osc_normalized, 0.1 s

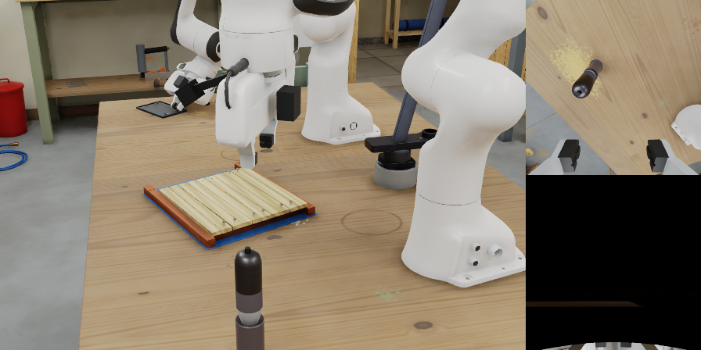R 460 -677 21, 64 38 -66, -51 86 0, 11. L 438 542 330, 0 0 -100, -50 -86 0, 60. Camera 587 1299 625, -18 -90 -40, -98 21 -2

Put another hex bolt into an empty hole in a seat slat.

[0.000, 0.000, 0.000, 0.000, 0.000, 0.000, 1.00, 0.000, 0.000, 0.000, 0.000, 0.000, 0.000, -0.49]
